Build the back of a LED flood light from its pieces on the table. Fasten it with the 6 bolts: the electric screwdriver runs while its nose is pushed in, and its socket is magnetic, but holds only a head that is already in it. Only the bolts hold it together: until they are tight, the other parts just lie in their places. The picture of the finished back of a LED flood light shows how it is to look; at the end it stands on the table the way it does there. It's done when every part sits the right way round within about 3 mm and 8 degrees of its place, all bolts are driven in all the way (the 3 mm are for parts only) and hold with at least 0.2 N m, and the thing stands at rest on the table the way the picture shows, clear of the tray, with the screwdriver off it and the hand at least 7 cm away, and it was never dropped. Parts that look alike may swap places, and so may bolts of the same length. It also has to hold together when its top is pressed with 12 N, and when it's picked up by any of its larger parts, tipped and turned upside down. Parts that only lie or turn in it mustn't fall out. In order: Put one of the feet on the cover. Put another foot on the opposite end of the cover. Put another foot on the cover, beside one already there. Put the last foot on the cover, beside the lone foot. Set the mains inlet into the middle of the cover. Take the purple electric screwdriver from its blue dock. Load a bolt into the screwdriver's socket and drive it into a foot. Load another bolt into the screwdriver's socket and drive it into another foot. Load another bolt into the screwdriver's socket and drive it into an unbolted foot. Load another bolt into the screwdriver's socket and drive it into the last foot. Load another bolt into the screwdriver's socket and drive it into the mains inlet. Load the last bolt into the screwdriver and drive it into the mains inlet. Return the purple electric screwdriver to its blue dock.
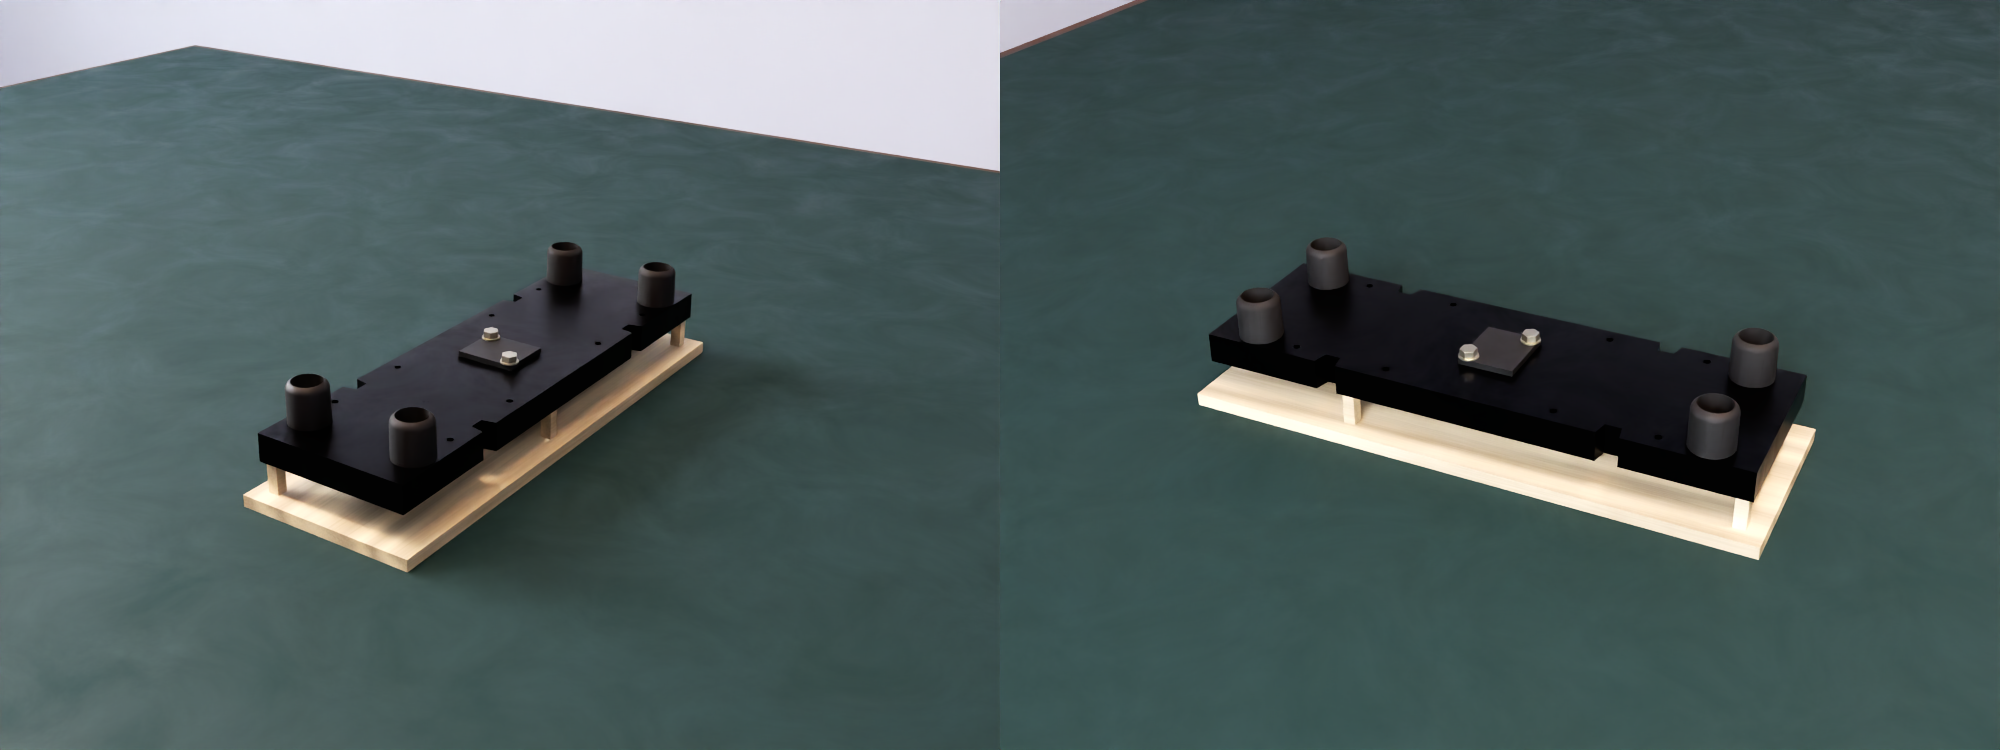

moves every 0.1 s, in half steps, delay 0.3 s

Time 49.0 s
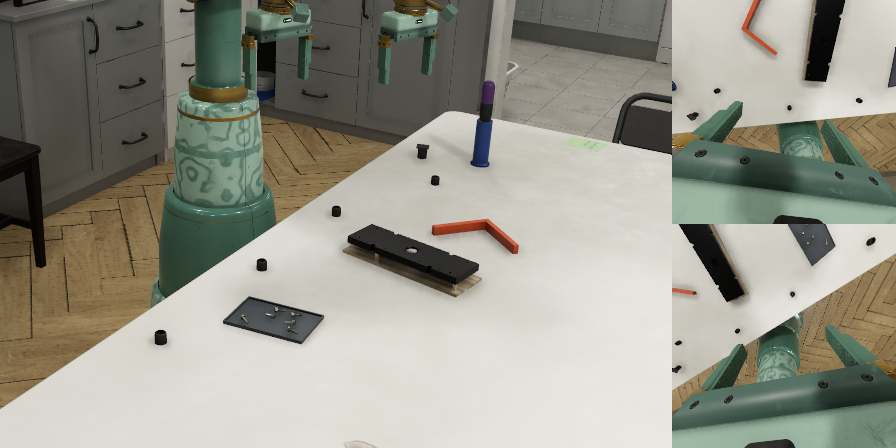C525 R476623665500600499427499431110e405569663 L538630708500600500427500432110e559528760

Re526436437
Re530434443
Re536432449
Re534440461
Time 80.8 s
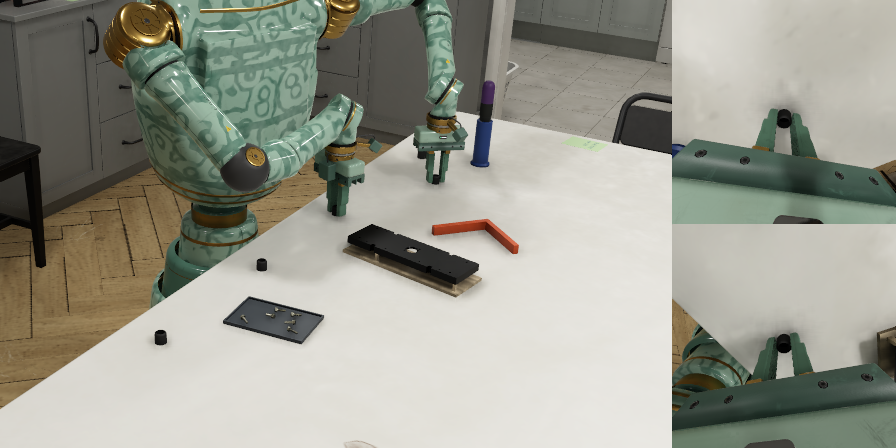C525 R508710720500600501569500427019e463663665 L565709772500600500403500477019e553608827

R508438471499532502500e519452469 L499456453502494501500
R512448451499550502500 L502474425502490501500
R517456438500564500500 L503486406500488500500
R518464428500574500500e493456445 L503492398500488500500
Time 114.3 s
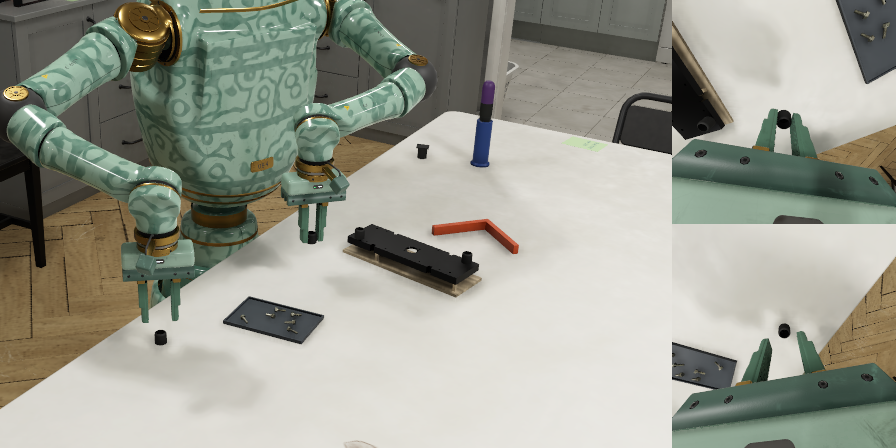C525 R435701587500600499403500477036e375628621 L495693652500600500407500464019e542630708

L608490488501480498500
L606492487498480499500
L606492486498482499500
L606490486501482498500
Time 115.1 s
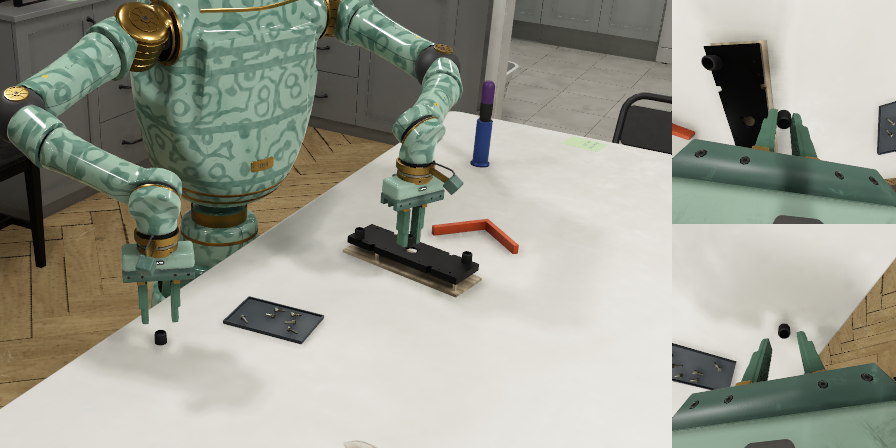C525 R435702587500600499403500477036e375628621 L543690646499600501420500439019e554626717

L538522494499494497500
L514528496
L503524499
L498516499
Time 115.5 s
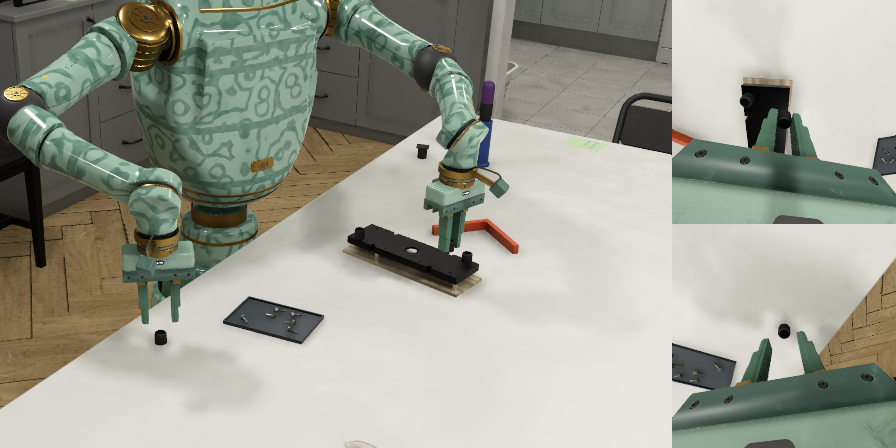C525 R435702587500600499403500477036e375628621 L559690644499600500426500433019e553626716

L498506499
L497502501
hold
hold
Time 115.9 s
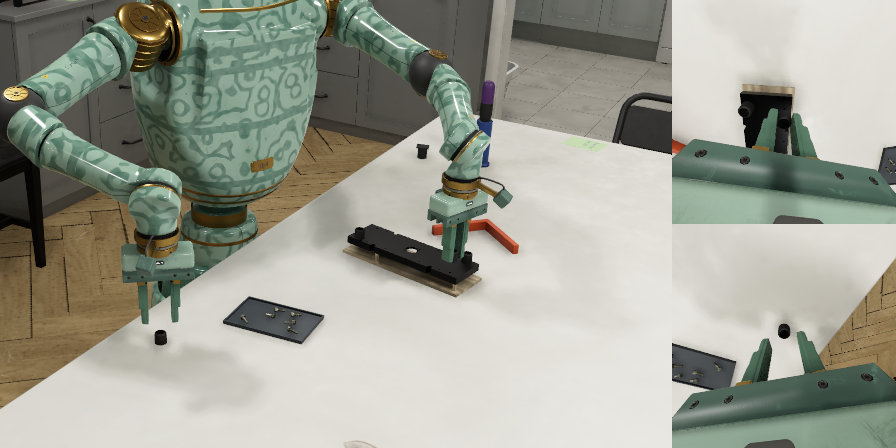C525 R435702587500600499403500477036e375628621 L561695643500600500427500432019e551629715

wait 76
R500502500 L500502500
R500510500 L500506500
R500518500 L497514501
R500526500 L499520502
R499530502 L499522502
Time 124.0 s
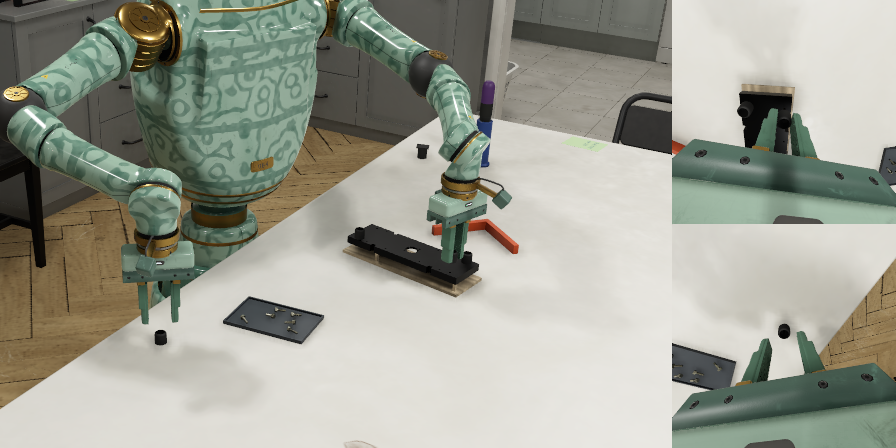C525 R435702587500600499403500477036e375628621 L560696643500600500427500432019e551629715

R499530502 L500518500
R499524502 L500512500
R499516502 L499508502500498500500
R497508501 L499504502
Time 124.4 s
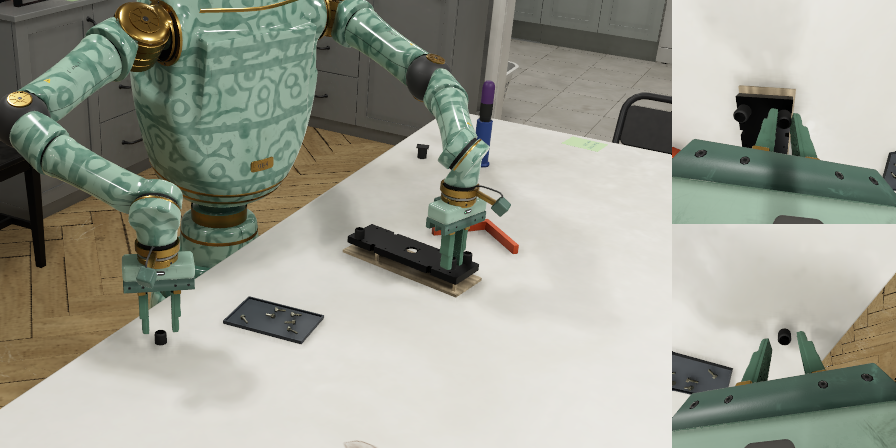C525 R435707587500600499403500477036e376630621 L560699643500600500427500432019e550631714

hold
R500500500
R500500500500500500464
hold
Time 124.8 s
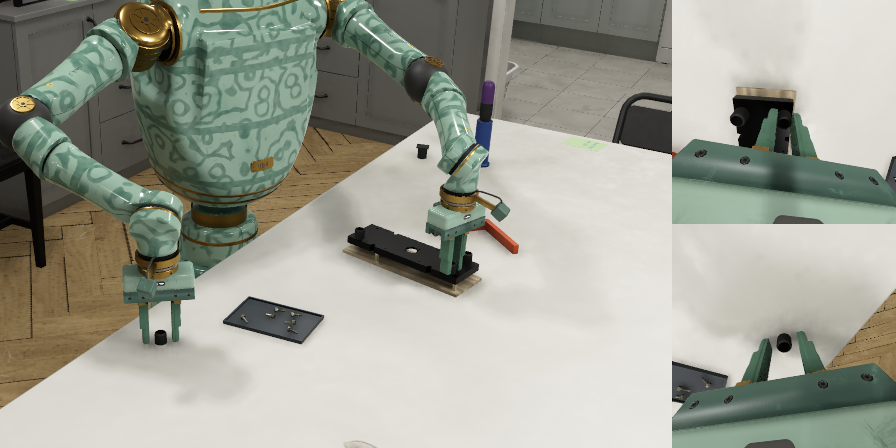C525 R435711587500600499403500477036e377632622 L560701643500600500427500431019e549632714

hold
hold
hold
hold
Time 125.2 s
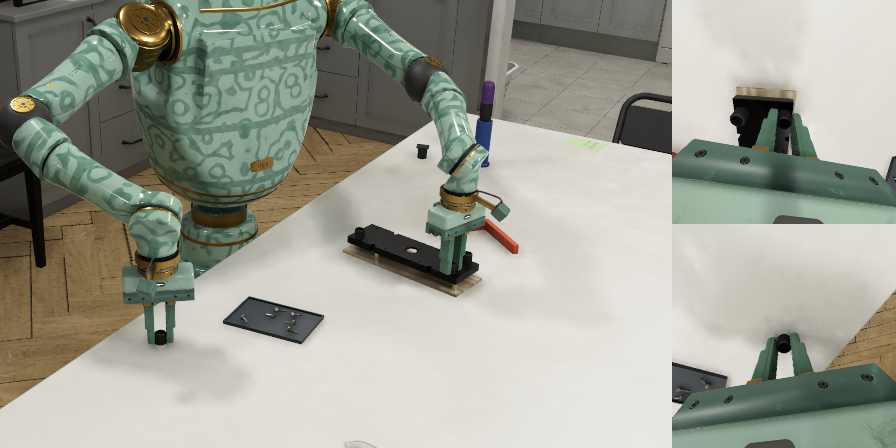C525 R435711587500600499403500477019e377632622 L560701643500600500427500431019e549632714

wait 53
L500500500500500500515
hold
hold
hold
R500494500 L499496502
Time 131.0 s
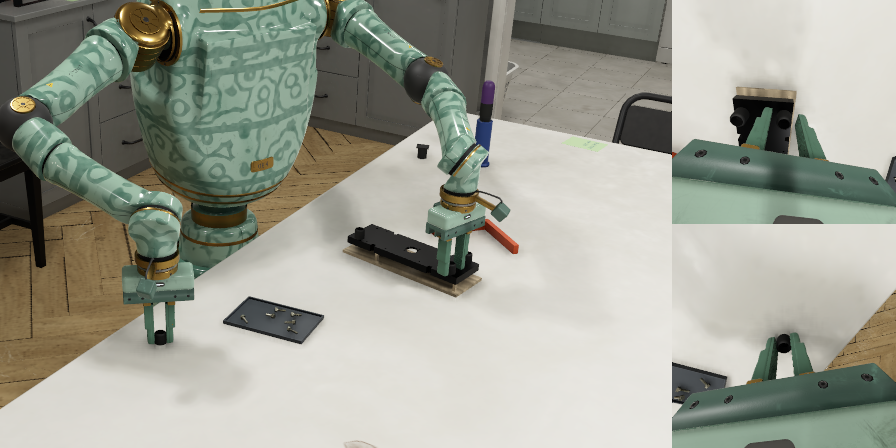C525 R435711587500600499403500477019e377632622 L560702643500600500427500431034e549632714

R500484500 L499486502
R499466502 L502472507
R499446502 L506462521500498500500
R509436505500498500500 L509462541500496500505
R525442515500494500500 L517474567500492500500
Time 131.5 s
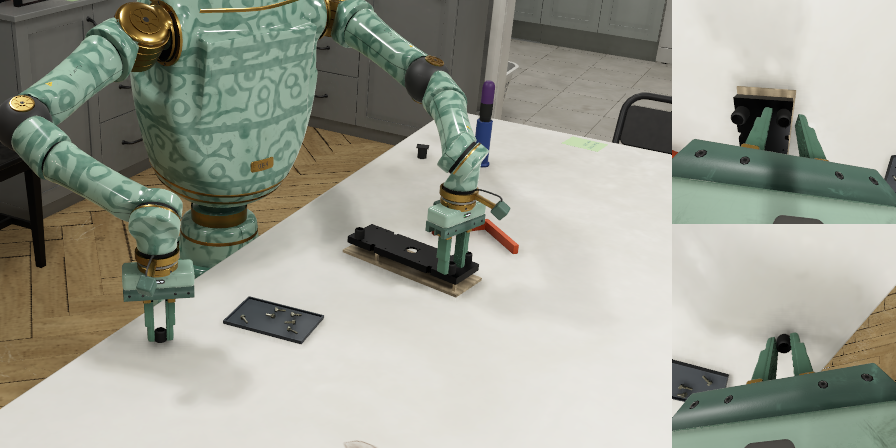C525 R435709587500600499403500477019e377631622 L560700643500600500427500431034e550632714

R543456527500488500500 L523486588500490500500
R566474542502482501500 L524494603502488501500
R580488551501480503500 L521498606501488503500
R587494555500478500500 L519500606501488503500
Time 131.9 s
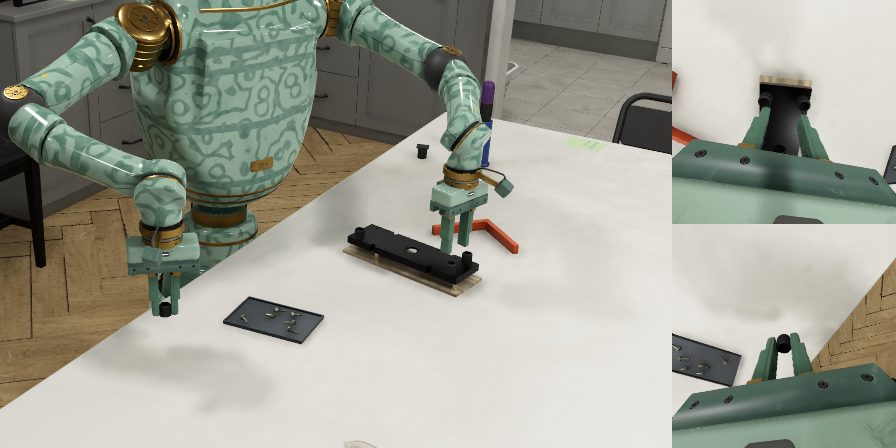C525 R438698589501600499403500475019e375627621 L563693653501600499430500429039e559629724

R586494559500478500500 L515500604502490501504
R582494562500478500500 L513498606502488501500
R580494563500478500500 L511498605501488503500
R580492563501478498500 L511500605501488503500
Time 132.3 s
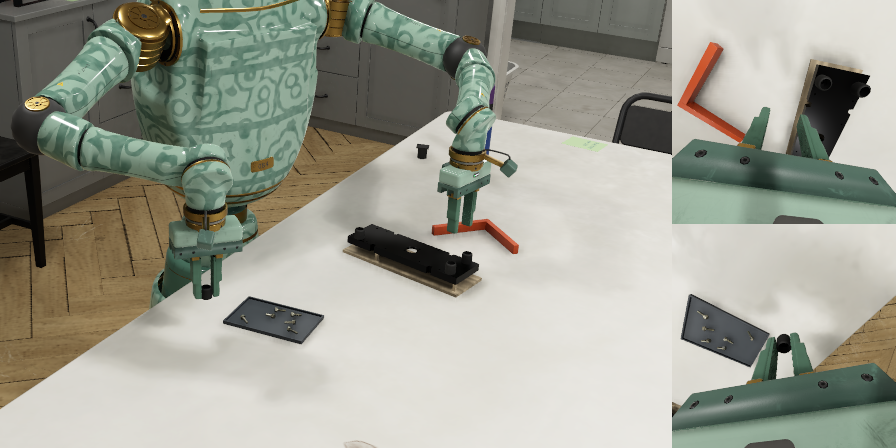C525 R455695599500600499408500461019e385631618 L567693674500600499436500423039e571628745

R577494564501478498500 L508500606502488501500
R576494568501478498500 L507500608502488501500
R573494571500478500500 L506500608502488501500
R573492571500478500500 L504500607502488501503
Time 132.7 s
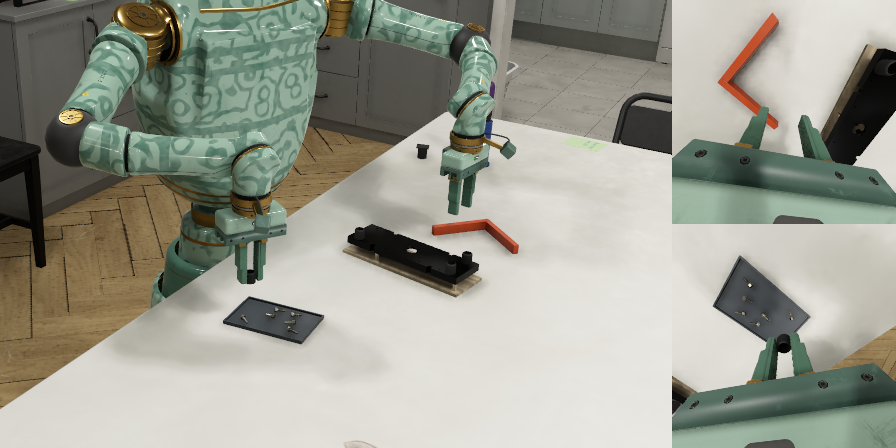C525 R472694612500600500416500446019e399634615 L570693696500600499443499418043e576626766

R568494572500478500500 L502500606502488501500
R568494574501478498500 L499498608501488503496
R567494578501478498500e580512519 L499498608502488501500
R566492580500478500500 L497498607502488501500
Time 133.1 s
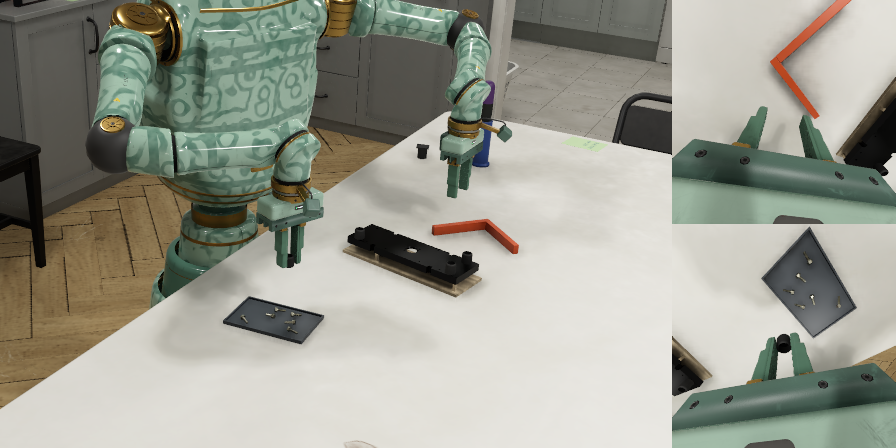C525 R487693626500600500425500434019e415637615 L571692718500600499450500413046e575623787

R563494581500478500500 L497498607502488501500
R558494583501478498500 L497498607500490500500
R556494584501478498500e574506538 L495498606500490500500
R553492586499478497500 L492498605502488501500
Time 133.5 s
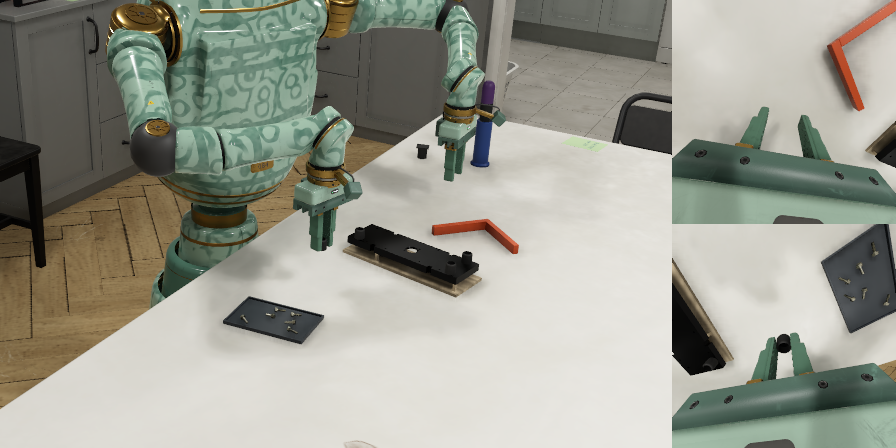C525 R501692642500600500437500422019e432638619 L571692739500600500458500409042e568618808

R553494588500478500500 L488498604502488501500
R550492589500478500500 L487500606502488501500e422460567
R546492589501478498500 L485498605500488500500
R543494591501478498500e562504559 L485498605500488500500
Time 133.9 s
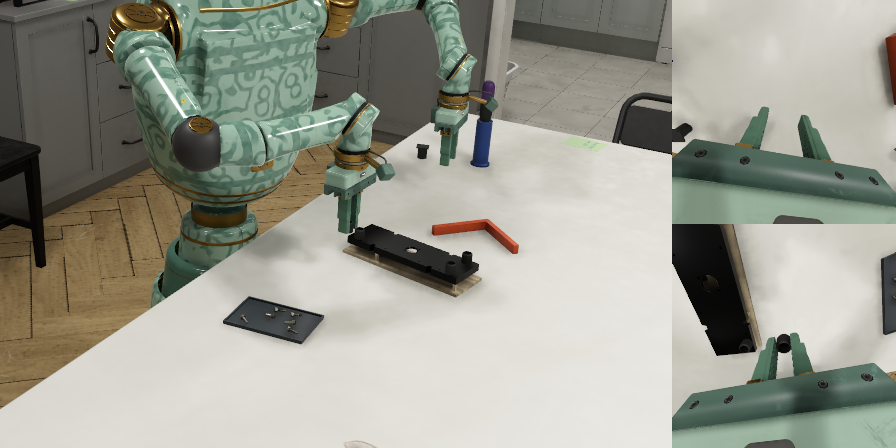C525 R513690660501600499450500413019e448639627 L569692761500600500465500406042e556609825

R539498585501480498500 L483498604500488500500e415464545
R530510567501484498500 L483498604499488502500
R521522545501488498500 L483498604500488500500e416474530
R511530523 L482496602502488501500
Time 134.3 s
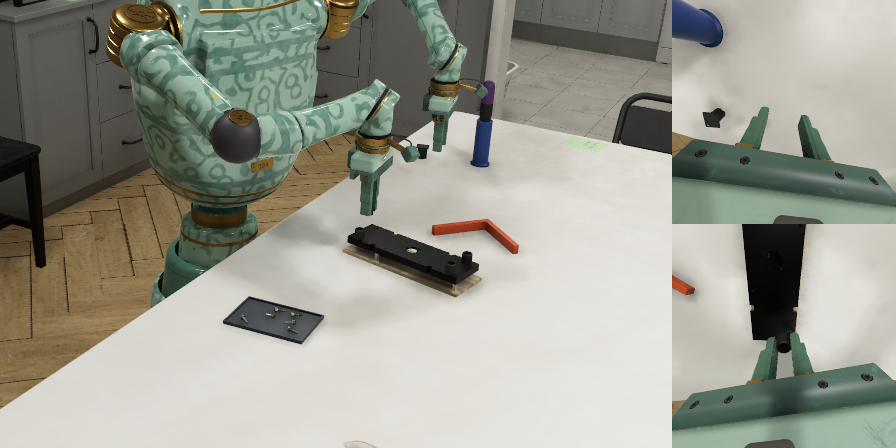C525 R523689678500600500464500407019e462638638 L567692783500600500473500404042e539600838

R504528508 L483500593502490501500e429484516
R499518502500500500500 L484510579502492501500
R500510500 L490520556500494500500
L494522530500496500500
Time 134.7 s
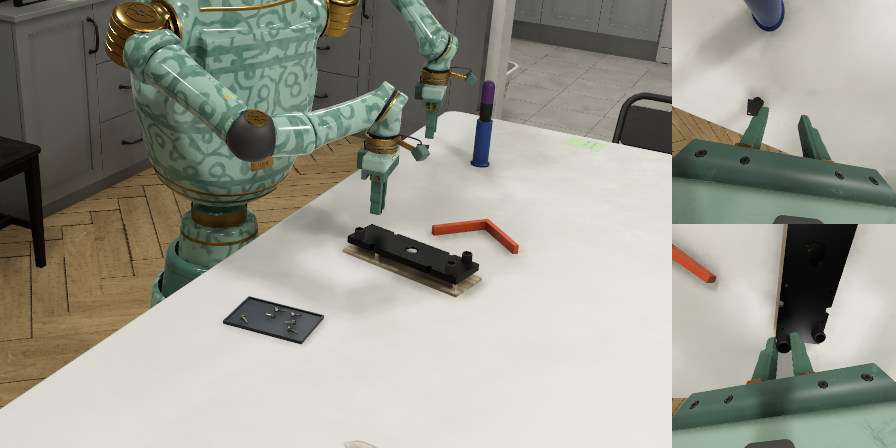C525 R527694687501600500471500404019e468641647 L563691805500600500481500402042e521594844

L499518510
L499508502
hold
hold
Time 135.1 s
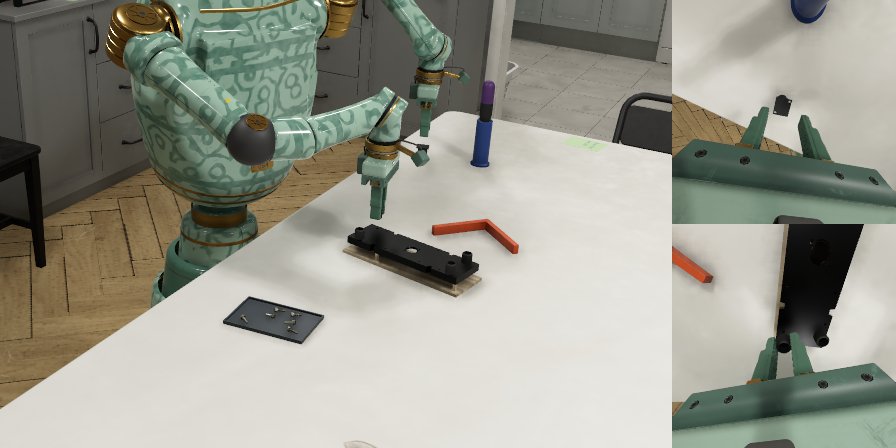C525 R527696687501600500471500404019e468643647 L561695815500600500485500401042e514594846

hold
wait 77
R500502500 L498504499
R500508500 L497510501e501510503
R502516501 L499520502
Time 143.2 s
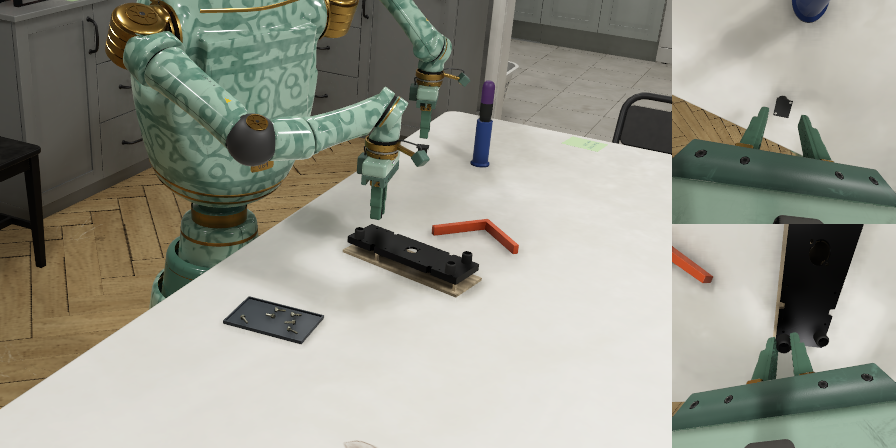C525 R527696687501600500471500404019e468643647 L561696815500600500485500401042e515595846

R502522501 L499528504
R502522501 L499530502
R500518500 L497526501
R498512499 L497520501e504514499
